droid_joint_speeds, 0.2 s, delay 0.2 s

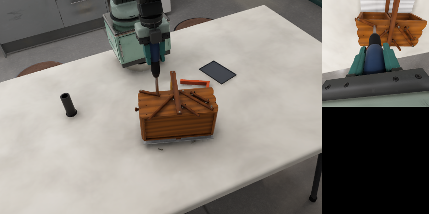R joints 4 22 -3 100 0 55 -1, 474 -85 342, 5 -2 -100, 9 100 -2, 35. Camera 1240 -337 920, -67 22 -70, 39 92 -8

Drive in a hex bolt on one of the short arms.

[0.00, 0.00, 0.00, 0.00, 0.00, 0.00, 0.00, 1.00]
